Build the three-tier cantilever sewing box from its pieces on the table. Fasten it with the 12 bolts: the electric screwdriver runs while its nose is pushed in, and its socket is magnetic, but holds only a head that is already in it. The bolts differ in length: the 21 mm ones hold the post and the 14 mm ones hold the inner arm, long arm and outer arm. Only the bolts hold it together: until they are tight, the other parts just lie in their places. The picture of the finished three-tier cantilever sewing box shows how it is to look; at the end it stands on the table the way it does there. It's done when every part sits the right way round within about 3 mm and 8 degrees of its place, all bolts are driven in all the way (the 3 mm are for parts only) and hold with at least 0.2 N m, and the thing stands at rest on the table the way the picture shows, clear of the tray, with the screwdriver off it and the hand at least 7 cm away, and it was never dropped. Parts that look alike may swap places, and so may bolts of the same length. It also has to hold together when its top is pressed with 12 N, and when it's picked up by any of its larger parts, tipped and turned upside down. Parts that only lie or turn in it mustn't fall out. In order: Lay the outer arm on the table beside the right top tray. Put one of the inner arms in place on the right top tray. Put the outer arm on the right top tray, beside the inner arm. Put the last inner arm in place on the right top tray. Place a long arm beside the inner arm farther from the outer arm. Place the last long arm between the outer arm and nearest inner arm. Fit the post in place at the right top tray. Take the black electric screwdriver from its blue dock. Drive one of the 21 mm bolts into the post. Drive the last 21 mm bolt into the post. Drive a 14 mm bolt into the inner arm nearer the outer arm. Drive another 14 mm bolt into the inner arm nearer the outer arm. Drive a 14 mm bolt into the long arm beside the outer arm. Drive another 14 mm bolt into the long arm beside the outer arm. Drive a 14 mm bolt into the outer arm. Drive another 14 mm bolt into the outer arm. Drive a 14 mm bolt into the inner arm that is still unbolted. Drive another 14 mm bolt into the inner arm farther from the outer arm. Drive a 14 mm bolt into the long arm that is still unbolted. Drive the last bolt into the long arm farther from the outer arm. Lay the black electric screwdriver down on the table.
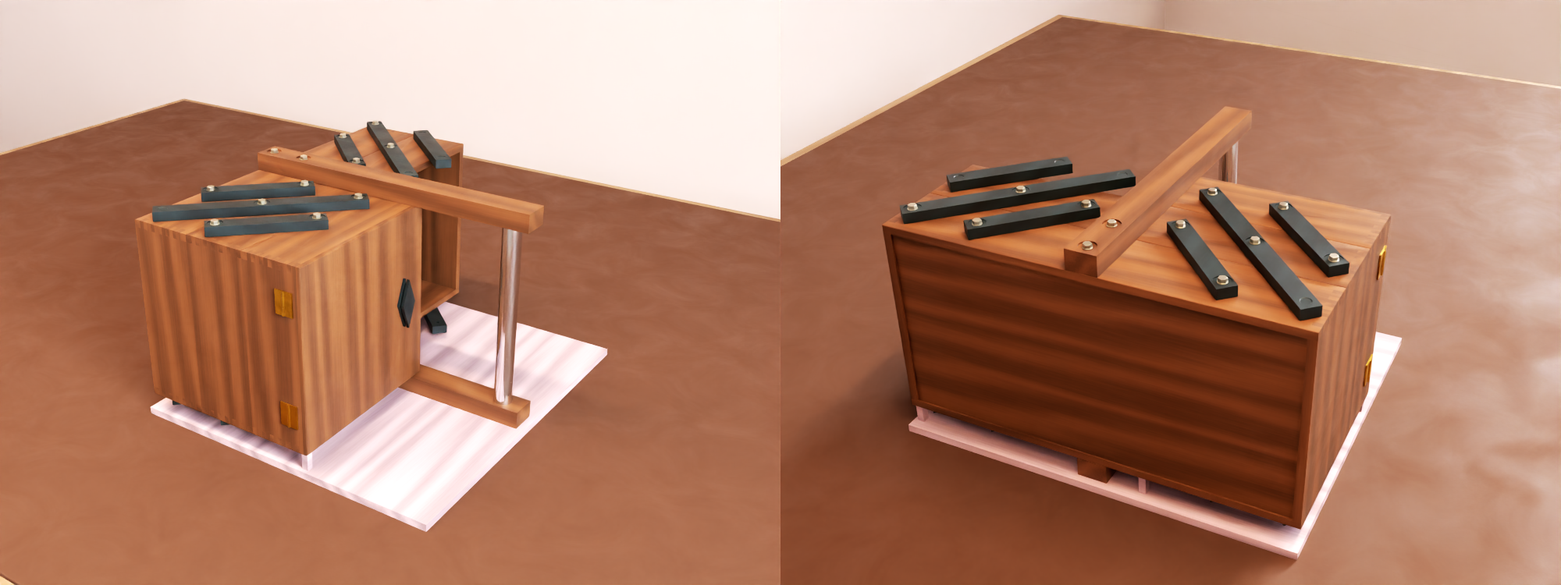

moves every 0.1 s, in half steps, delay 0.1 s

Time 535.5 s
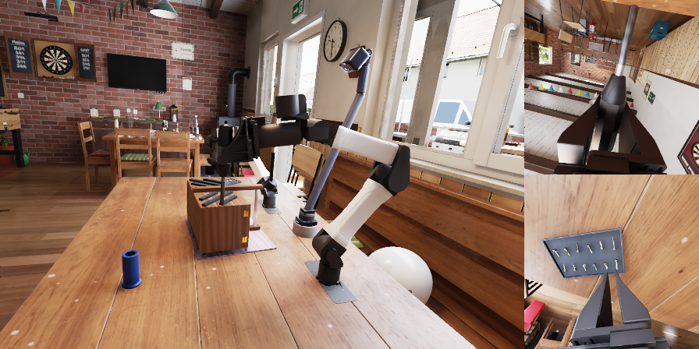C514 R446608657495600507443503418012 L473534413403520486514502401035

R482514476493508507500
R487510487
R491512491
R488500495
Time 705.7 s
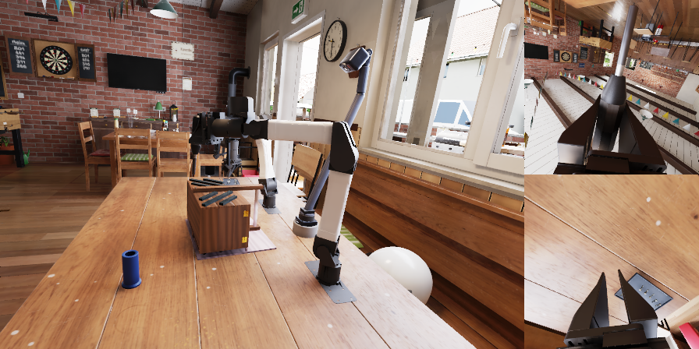C514 R460600632495600501415495552022 L441532479410511542459504409034

R539536631510594503500
R541534633512590505500
R542538619512580505500
R542548599510566503500
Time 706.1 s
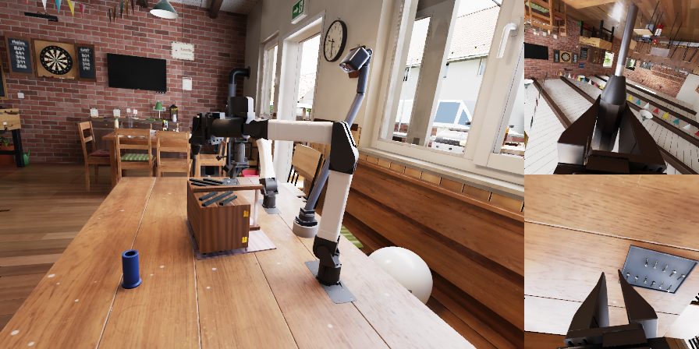C514 R467605647496600503442495581022 L441532479410511542459504409034

R533554570
R520558542504528500500
R512558517
R508556503498508498500
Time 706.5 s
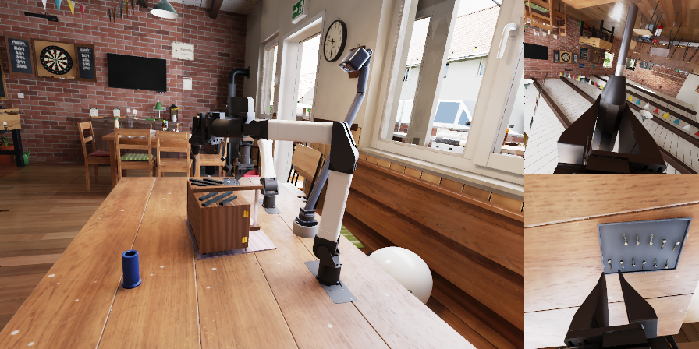C514 R472610656496600508460491591022 L441532479410511542459504409034

R506546501
hold
hold
R506522505498504498500
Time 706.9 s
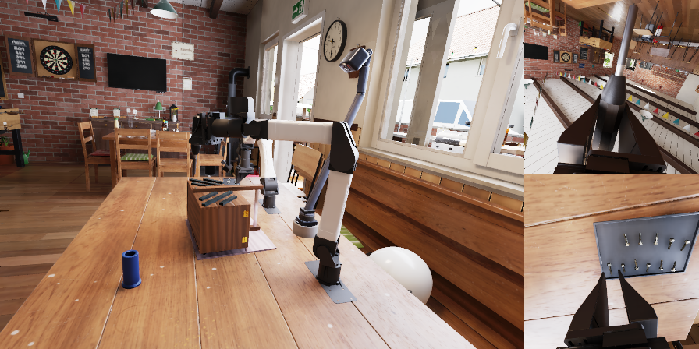C514 R472613656496600508461491592022 L441532479410511542459504409034

hold
hold
hold
R506520501
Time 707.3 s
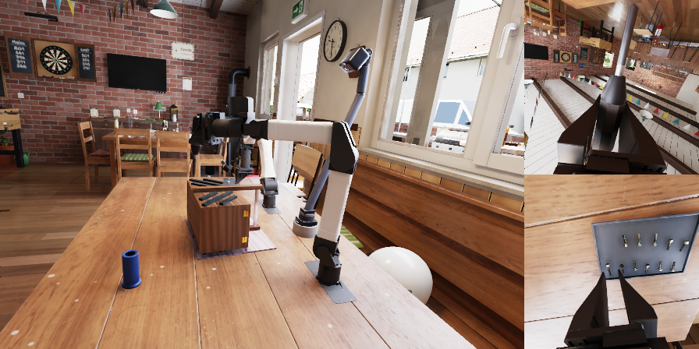C514 R472614656496600508461491592022 L441532479410511542459504409034

hold
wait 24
R506518501498504498487
hold
hold
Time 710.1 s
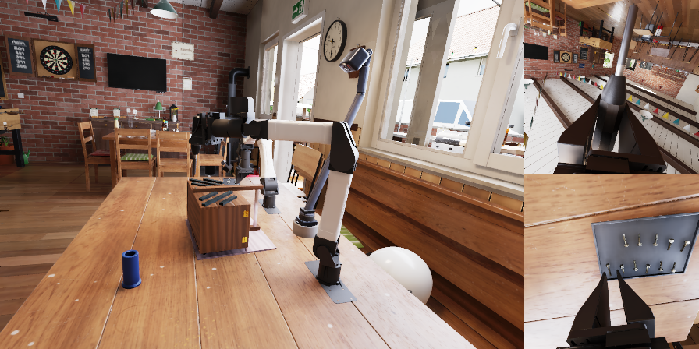C514 R472614656496600508461491592008 L441533479410512542459504409034

hold
R504520498496504498500
R502522496494502497500
R501526494492500497500
R501528494
R501528494492500497500
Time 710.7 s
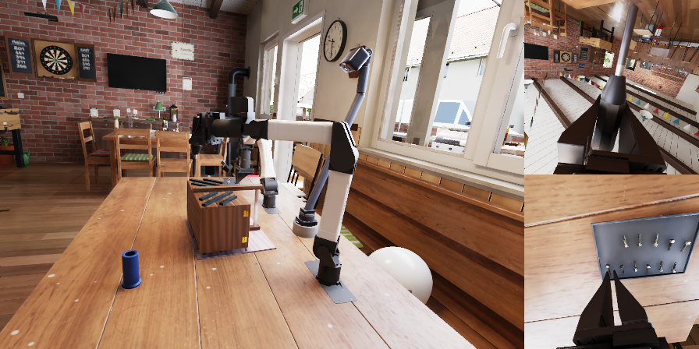C514 R472615656496600507461492592008 L441533479410512542459504409034

R500524496492500497500
R500522496
hold
hold
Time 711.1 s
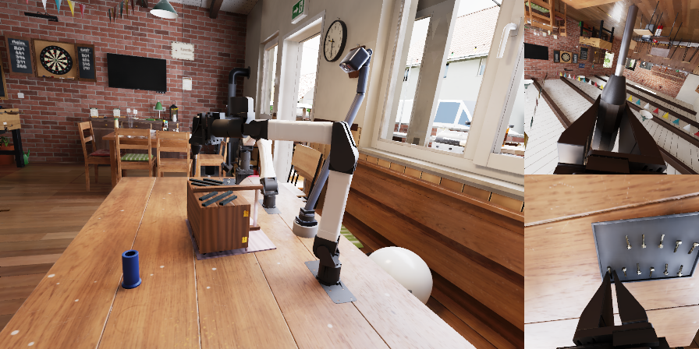C514 R472616656497600506461494592008 L441533479410512542458504409034

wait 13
R500516498496500500503
R500516498496500500503
R502516496494500499489
hold
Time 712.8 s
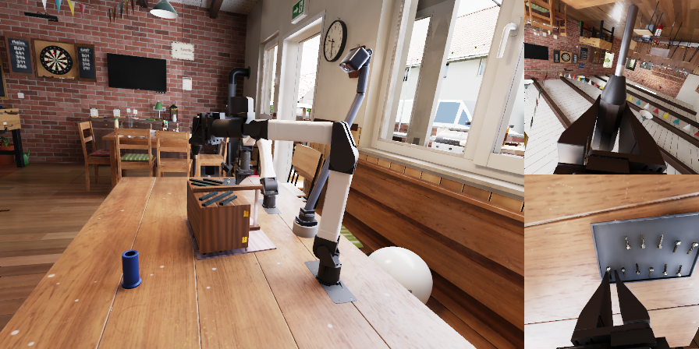C514 R472616656497600506461494592006 L441533479410512542458504409034

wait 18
R500512498
R498486498498500500500 L504410502510504523500
R496450498502500502500 L512390505508508525500
R480426482499492506500 L546372505505518529500
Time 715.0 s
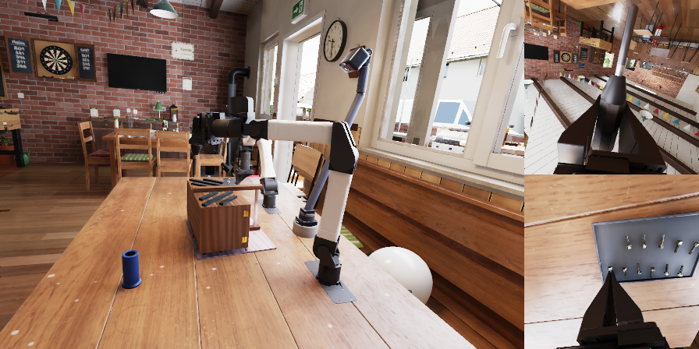C514 R472616655497600505461494592001 L441533479410513542458504409034

R458410462497484512500 L586352505505530535500
R435408429492476515500 L622330502507540547500
R414420391484466519500 L655312495508546559500
R405436362478460518500 L672306491511550567500
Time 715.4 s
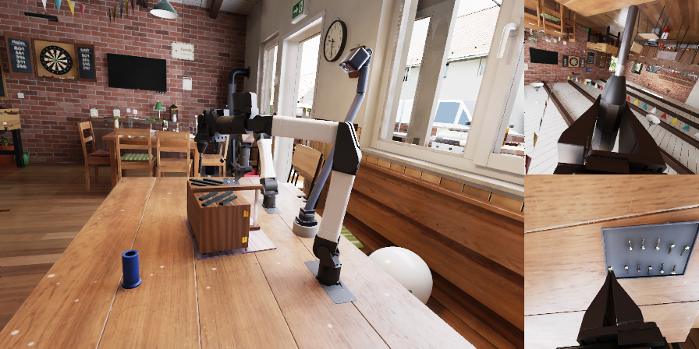C514 R466608650494600502455495589001 L450526479415511552448502414034

R404448350474458518500 L676328489507548571500
R413454347472458517500 L666360488503546569500
R423456344472458517500 L652392491502542564500
R431456342472458517500 L634412491500534560500
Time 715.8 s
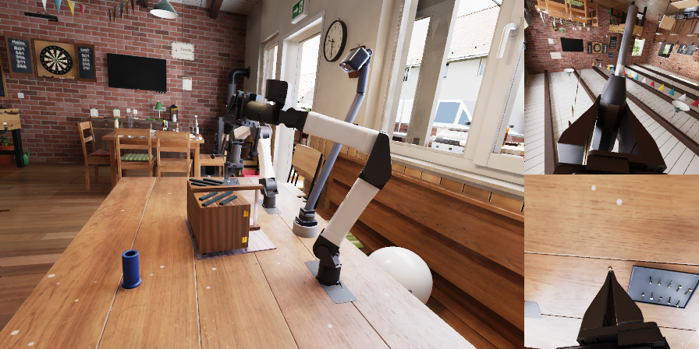C514 R452603631488599490439500579001 L473511477427493568433491426034

R440456339472458517500 L618418488500528556500
R446454338472458517500 L598418486503520555500
R452454334472458519500 L582416484505516553500
R460450333472458519500 L564418484505510549500
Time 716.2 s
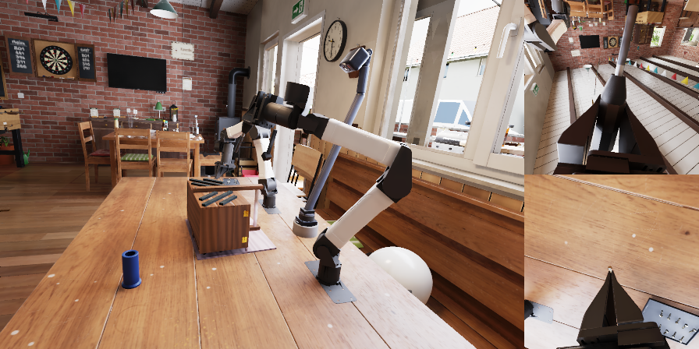C514 R443598611485596477424503565001 L487510475436487576426483434034

R466448334472458519500 L548424487
R470446334472458519500 L535430489
R474444337472458519500
R476436341474458521500
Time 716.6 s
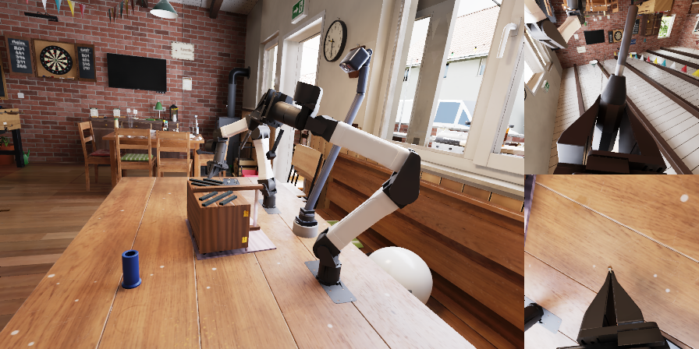C514 R437593589483592464412503548001 L491508475439483577426478437034

R475426347475458526500 L519440492507500531500
R475420349475456530500
R475416351475456534500
R481414349474456536500
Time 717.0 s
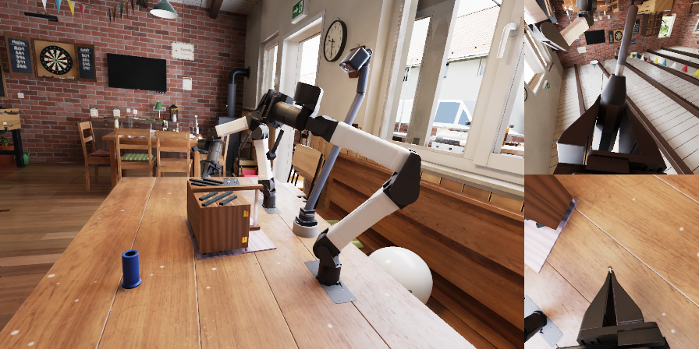C514 R434587568485586452404500530001 L491508475439484578426478437034

R489410348472456535500
R499408347471458533500
R503406346469458531500
R511406348469458531500
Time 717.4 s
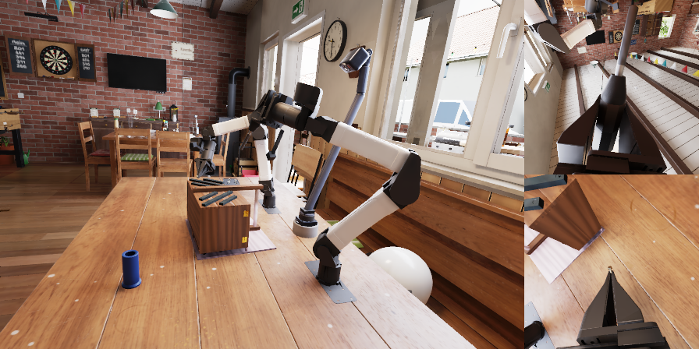C514 R434579547489579440401493510001 L491508475439484578426478437034

R519404349467458529500
R529404352465458527500
R539404353465458527500
R542412358464456520500
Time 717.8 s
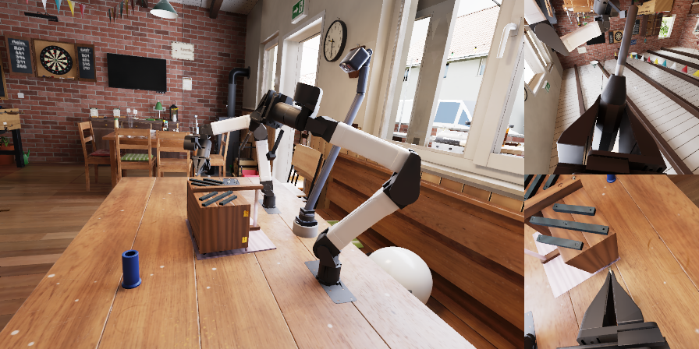C514 R438571526497570429402486490001 L491508475439484578426478437034

R544422360464456517500
R554424363463456512500
R565426368463456510500
R579432375463454504500
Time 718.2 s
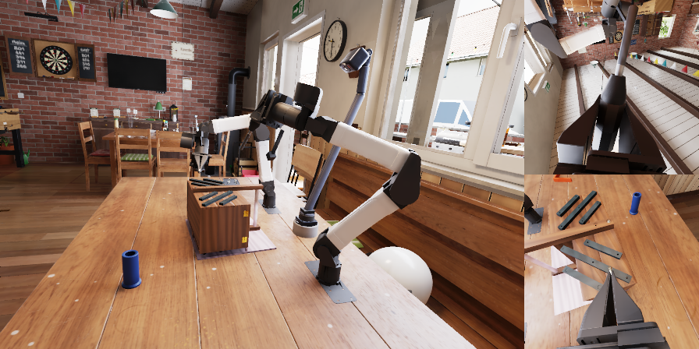C514 R447562507510560421407476471001 L491508475439484578425478437034

R588432384466454503500
R593428391466454503500
R597424397466454503500
R602426404466454501500
